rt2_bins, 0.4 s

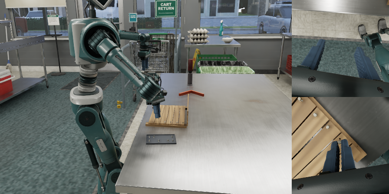R 338 -139 57, 7 -20 -98, -79 -61 7, 6. L 373 336 230, 0 0 -100, -50 -86 1, 56. Base. Camera -9 -1483 631, 19 93 -32, 98 -21 -2

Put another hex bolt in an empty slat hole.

0 127 128 117 132 124 128 255 128 128 128 128 128 128 125 128 128 128
